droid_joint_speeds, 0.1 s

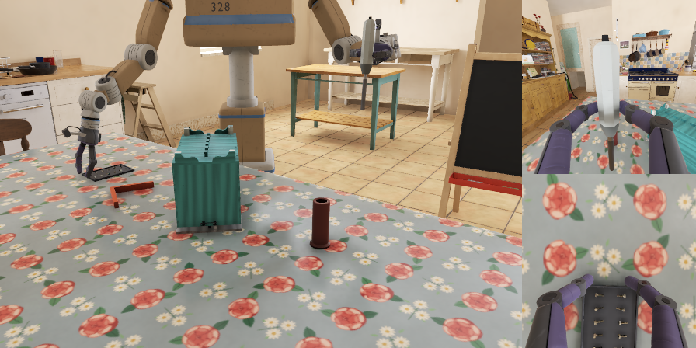R joints 22 13 23 44 4 -54 105, 413 -514 30, 20 -19 -96, -70 -72 0, 46, tips 0 -31 146, 0 31 147. L joints 23 21 23 73 -54 0 105, 604 362 409, 91 -42 1, -42 -91 0, 23, tips 0 20 145, 0 -19 146. Torso joints 678. Base. Camera 1772 92 494, -94 -1 -33, -1 100 -1

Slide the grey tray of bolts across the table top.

[0.06, 0.02, -0.01, -0.19, 0.00, 0.12, 0.00, 0.63, 0.000, 0.000, 0.000, 0.000, 0.000, 0.000, 0.00, 0.00, 0.00, 0.00, 0.00, 0.00, 0.00, 0.94, 0.000, 0.000, 0.000, 0.000, 0.000, 0.000, 0.000, 0.000, 0.000, 0.00]
